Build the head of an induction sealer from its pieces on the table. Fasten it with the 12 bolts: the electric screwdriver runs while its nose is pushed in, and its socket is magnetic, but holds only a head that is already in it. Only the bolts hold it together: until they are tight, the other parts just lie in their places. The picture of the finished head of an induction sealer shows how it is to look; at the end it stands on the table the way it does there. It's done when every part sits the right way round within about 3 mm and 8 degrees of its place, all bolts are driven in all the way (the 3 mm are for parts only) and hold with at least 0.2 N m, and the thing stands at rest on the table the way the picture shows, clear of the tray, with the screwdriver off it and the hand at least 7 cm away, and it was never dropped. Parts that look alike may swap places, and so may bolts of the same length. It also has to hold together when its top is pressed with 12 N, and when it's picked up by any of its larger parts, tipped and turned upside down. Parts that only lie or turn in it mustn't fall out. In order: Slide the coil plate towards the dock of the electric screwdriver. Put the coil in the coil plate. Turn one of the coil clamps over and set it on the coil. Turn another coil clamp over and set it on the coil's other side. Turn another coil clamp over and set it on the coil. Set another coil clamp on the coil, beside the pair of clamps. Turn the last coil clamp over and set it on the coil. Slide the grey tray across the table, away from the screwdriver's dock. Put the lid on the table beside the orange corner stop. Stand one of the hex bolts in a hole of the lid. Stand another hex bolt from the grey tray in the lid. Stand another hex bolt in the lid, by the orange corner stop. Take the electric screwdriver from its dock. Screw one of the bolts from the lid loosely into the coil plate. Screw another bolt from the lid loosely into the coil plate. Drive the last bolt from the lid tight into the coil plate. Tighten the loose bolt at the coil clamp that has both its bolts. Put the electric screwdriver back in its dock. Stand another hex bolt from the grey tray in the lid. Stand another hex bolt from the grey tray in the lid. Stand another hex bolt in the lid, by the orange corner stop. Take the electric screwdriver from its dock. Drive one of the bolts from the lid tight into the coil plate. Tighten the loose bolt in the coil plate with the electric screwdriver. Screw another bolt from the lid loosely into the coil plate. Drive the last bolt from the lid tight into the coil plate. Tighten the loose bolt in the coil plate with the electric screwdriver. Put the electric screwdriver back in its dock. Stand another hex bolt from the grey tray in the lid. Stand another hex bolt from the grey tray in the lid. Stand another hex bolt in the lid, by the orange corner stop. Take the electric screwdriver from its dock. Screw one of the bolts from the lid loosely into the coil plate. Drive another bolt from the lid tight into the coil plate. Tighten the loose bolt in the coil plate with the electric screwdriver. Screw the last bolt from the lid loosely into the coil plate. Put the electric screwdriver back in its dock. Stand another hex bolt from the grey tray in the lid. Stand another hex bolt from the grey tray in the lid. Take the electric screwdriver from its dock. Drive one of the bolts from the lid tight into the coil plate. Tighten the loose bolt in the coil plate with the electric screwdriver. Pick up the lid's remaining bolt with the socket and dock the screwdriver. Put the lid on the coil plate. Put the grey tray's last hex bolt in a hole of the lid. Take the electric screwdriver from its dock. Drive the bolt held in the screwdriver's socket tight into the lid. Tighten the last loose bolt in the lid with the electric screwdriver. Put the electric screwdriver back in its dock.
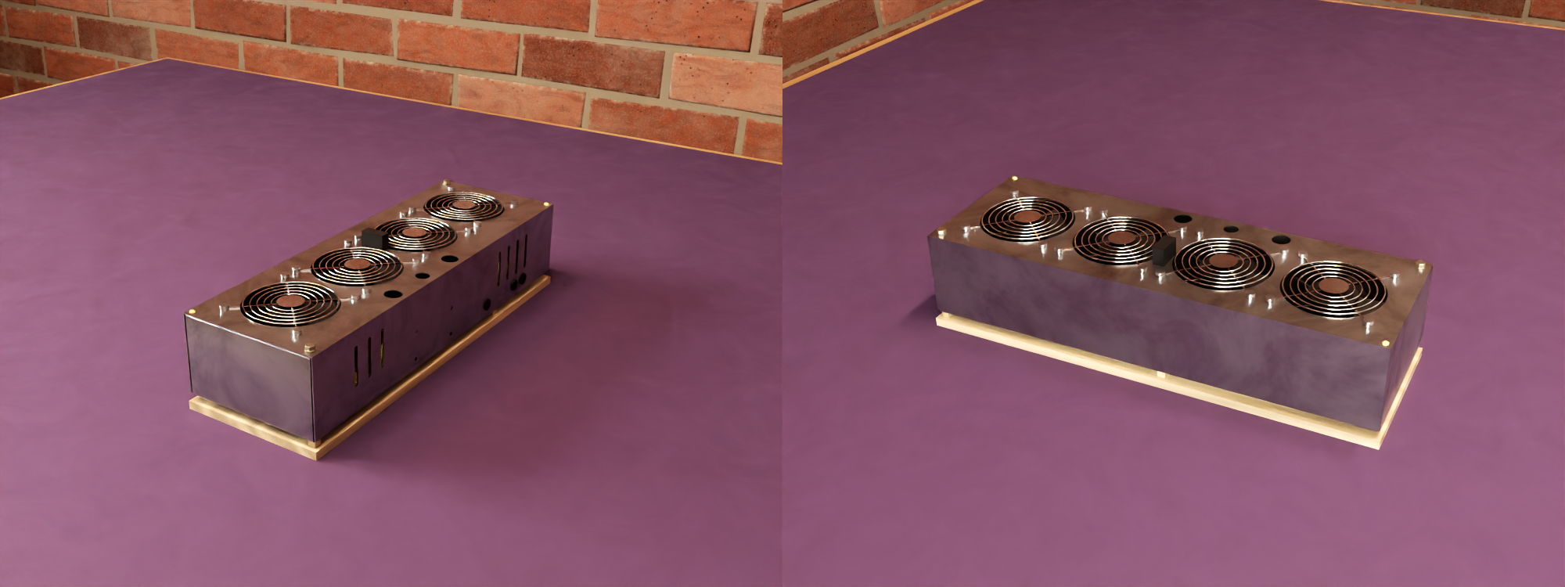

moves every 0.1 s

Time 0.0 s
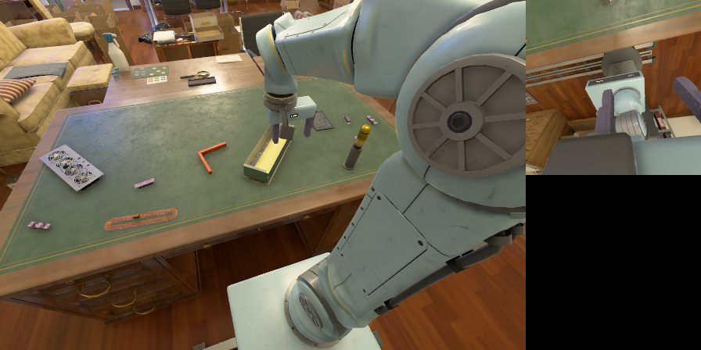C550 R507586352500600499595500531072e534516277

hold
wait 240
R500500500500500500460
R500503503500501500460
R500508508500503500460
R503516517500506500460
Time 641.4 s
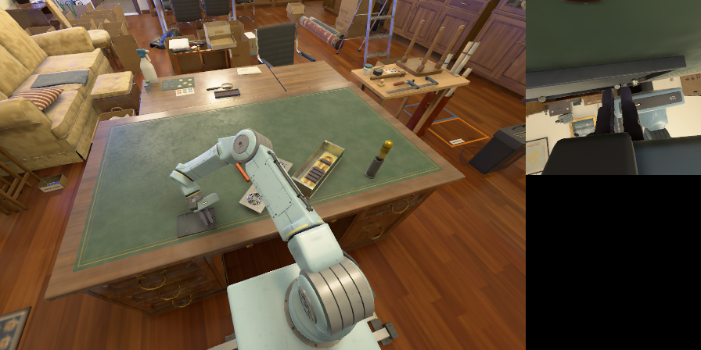C550 R445687347542566438583499556009e490607367

hold
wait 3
R500501500e503504502
R500502501
R501502501
R500502500
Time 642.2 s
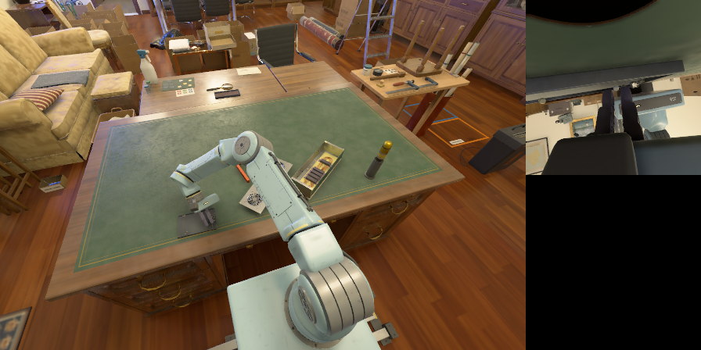C550 R445688348542566438583499556009e490609367

R500502500
R500502500
R500502500
R500502500
R500500500
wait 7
R500500500500500500491
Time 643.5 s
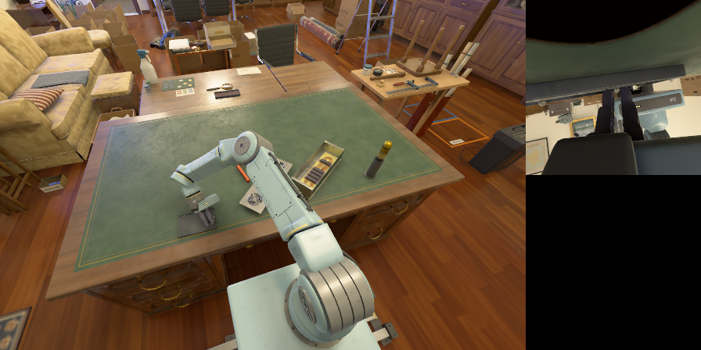C550 R445689348542566438583499556009e490609367

hold
hold
hold
hold
hold
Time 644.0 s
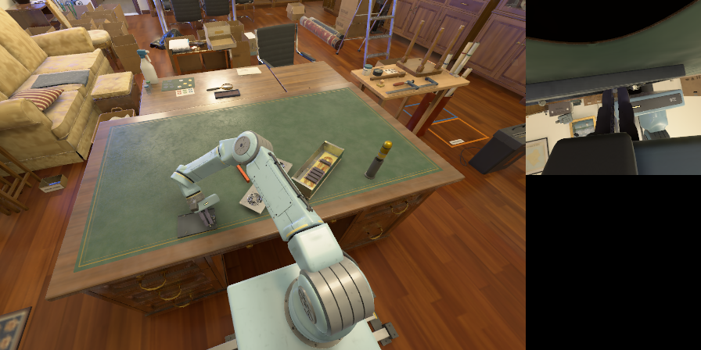C550 R445689348542566438583499556006e490609367

hold
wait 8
R500497500
R501494500
R505489506502501501500
R509485513504503502500
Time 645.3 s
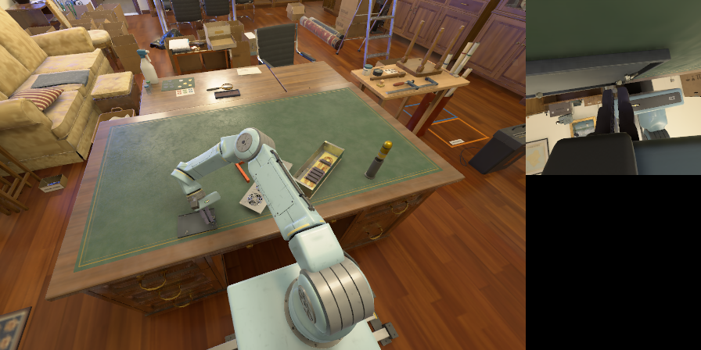C550 R447685350541568439584499555006e492607368

R517486523506505504500
R524490531509506506500
R529494537511507506500e542481510
R532496541512507506500
R532498542513508506500
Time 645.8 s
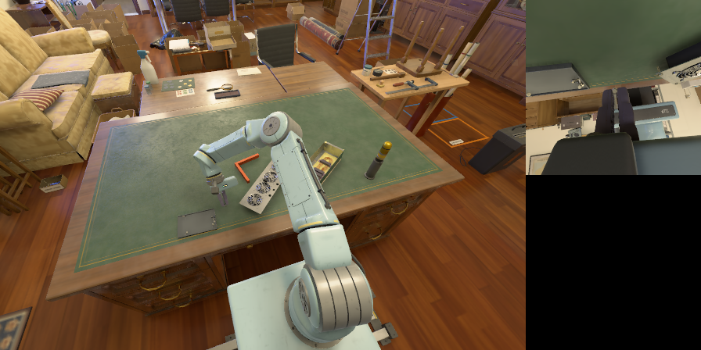C550 R461682368526582449590499544006e510597372

R529498539513508506500
R529497539513508506500e538487501
R531497539514508505500
R533497540514508504500
R532496541514508504500e533490497
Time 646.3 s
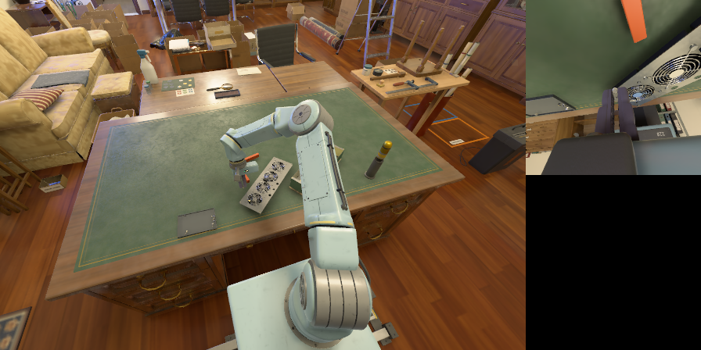C550 R475680388512593467595499531006e530588373

R532497541514508504500
R531497541514508504500
R529498540514508503500
R530500542514508502500e522498498
R531500541514508502500
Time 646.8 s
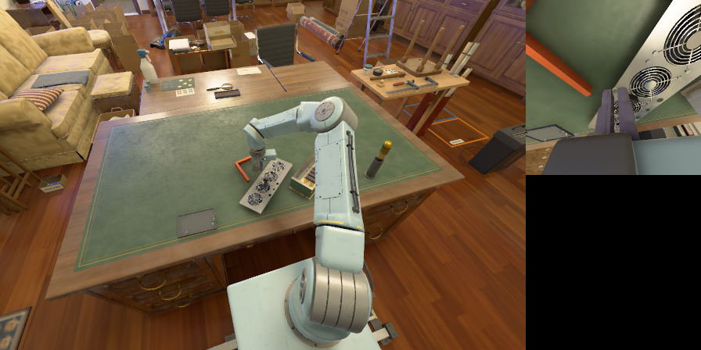C550 R492679410502600491599499516006e545585371

R532500542514508502500
R531500540514507501500
R529501537513507501500e515504498
R522501526510505500500
R514500516506503500500
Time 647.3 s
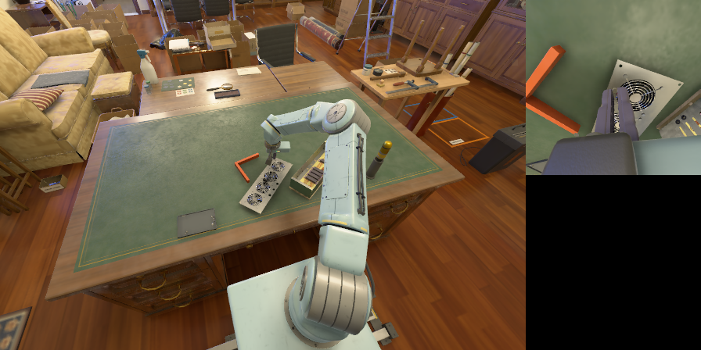C550 R508680431500599515600499503006e553586370

R506499507503502500500
R502500502
hold
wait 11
R500501501
R501502504
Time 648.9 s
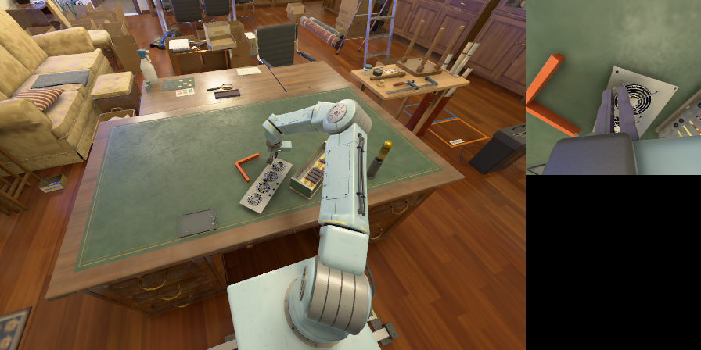C550 R509680432500599516600499502006e553586370

R501504507
R502507509
R502509510
R502507508
R502504504
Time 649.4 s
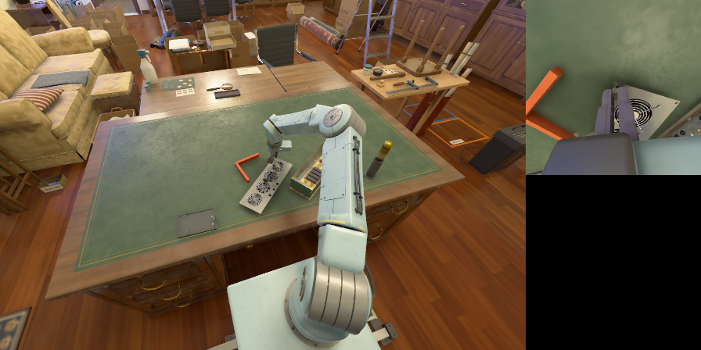C550 R510683436500599516600500502006e552591372

R501503501
R501503501
R500502501
R500503501
hold
R500504500
hold
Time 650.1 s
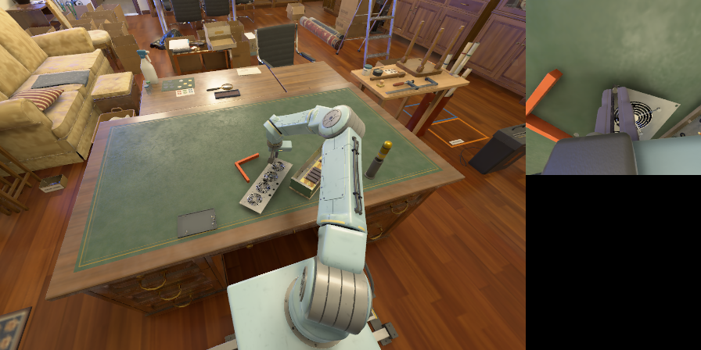C550 R510684437500599516600499502006e552591372

hold
hold
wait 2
R500504500
hold
R500500501
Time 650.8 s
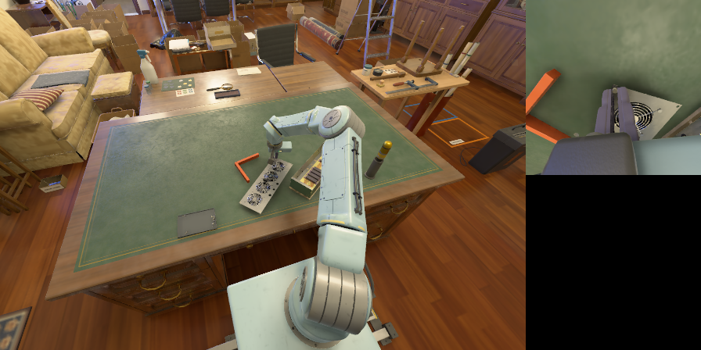C550 R510684437500599516600499502006e552592372

R500498501
R500496502
hold
R500500502
hold
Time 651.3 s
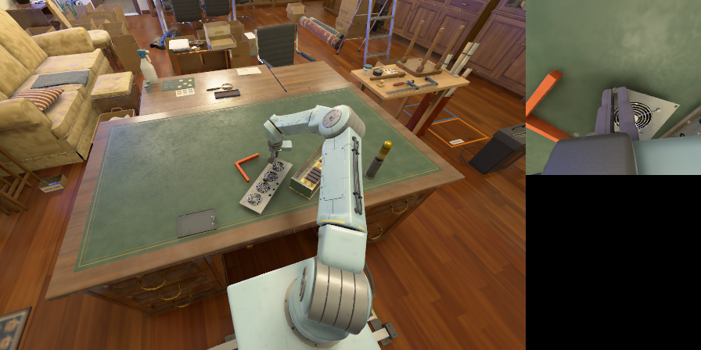C550 R510683437500599516600499502006e552591372

R500502500
R500503500
hold
R500504500
hold
R499504499
R499505499
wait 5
R499503500
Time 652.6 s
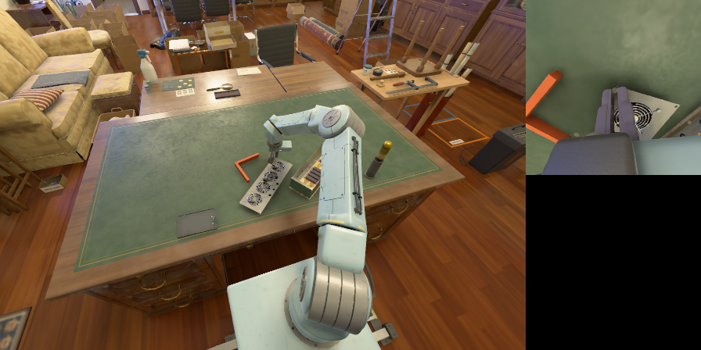C550 R510683437500599517600499502006e552591372

R499501500
R499501499
R498501498
hold
R499502499
